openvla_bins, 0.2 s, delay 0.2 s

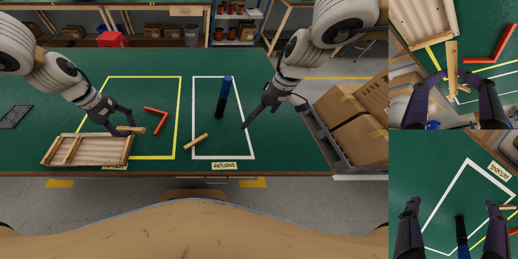R 238 -42 472, -1 54 84, -86 42 -28, 126, tips 0 -75 147, 0 74 147. L -233 -4 471, 28 49 83, 22 -87 44, 14, tips 0 15 146, 0 -15 146. Base. Head 0 57. Camera 513, 0 -54 -84

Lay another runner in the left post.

128 128 128 128 128 128 255 128 128 128 128 128 128 110 135 129 137 142 171 0 128 128 128 128 128 128 128 128 128 128 128
